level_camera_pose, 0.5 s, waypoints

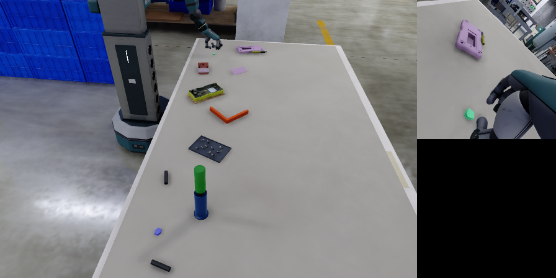R 29 757 1717, -1 100 -1, 94 0 -33, 15, tips 17 25 107, 17 68 108, 7 43 74. Base. Camera 1551, 0 66 75, 100 0 0
R507689679499600499594500467015t500500500i500500500m500500500 B500500500

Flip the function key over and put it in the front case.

R508699681500600500594500467015
